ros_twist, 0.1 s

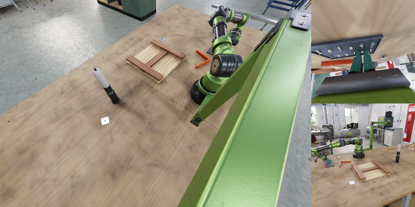R 47 -397 21, -8 70 -71, -99 -10 0, 11. Camera 19 449 527, 29 -37 -88, -79 -61 0

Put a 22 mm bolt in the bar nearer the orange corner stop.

twist: {linear: {x: 0.000, y: 0.000, z: 0.000}, angular: {x: 0.00, y: 0.00, z: 0.00}}
gripper: {position: 0.000}
